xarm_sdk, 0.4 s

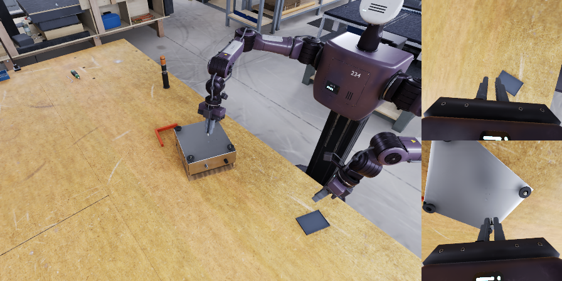R 610 -289 972, 26 12 -96, -34 94 2, 8. L 520 216 965, 30 -30 -91, -95 -16 -26, 15. Base. Camera 1138 382 1748, -45 -56 -70, -78 62 0
right.set_servo_cartesian([610.1, -289.1, 972.1, 178.7, 16.5, -160.4])
right.set_gripper_position(65)
left.set_servo_cartesian([519.8, 215.9, 964.9, -163.8, -19.3, -86.0])
left.set_gripper_position(119)
base.move(0.0, 0.0, 0.0)

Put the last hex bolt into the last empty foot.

right.set_servo_cartesian([634.5, -366.1, 989.0, 178.7, 16.5, -160.4])
right.set_gripper_position(48)
left.set_servo_cartesian([519.9, 215.6, 965.5, -163.8, -19.4, -86.0])
